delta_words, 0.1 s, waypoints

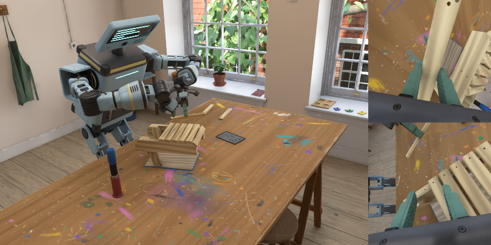R -108 612 1527, 10 77 63, 81 30 -50, 45. L -30 721 1742, 9 75 -66, -1 -66 -75, 27. Base. Camera 868, -2 40 92, 100 6 0

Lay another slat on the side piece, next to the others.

R right 4 up 9 near 4 tipaway 8 cw 3 tipleft 3 L left 11 up 19 near 20 tipnear 8 cw 5 tipright 3 close 27 B500500500
